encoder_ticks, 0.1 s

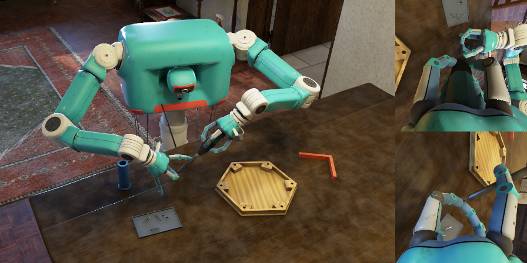R joints 42 46 -44 105 -91 63 -144, 433 -99 103, 0 71 -71, 98 15 15, 0, tips 0 -4 111, 75 0 122, 0 6 111, -83 0 119. L joints 64 42 -51 106 -87 62 18, 434 12 218, -1 -70 -71, 64 -55 54, 26, tips 0 20 122, 20 0 122, 0 -20 122, -20 0 122. Torso joints 419. Base. Camera 1527 -386 1104, -77 25 -58, 28 96 4
2524,2568,1552,3240,1017,2765,408,0,0,-4,111,75,0,122,0,6,111,-83,0,119,2780,2527,1465,3259,1056,2755,2255,26,0,20,122,20,0,122,0,-20,122,-20,0,122,419,0,0,2048

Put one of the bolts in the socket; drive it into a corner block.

2524,2569,1552,3241,1017,2765,408,0,0,1,107,75,0,122,0,-4,103,-86,0,117,2779,2527,1466,3262,1053,2757,2162,11,0,-5,105,-19,-7,88,-2,22,88,22,-7,85,419,0,0,2048
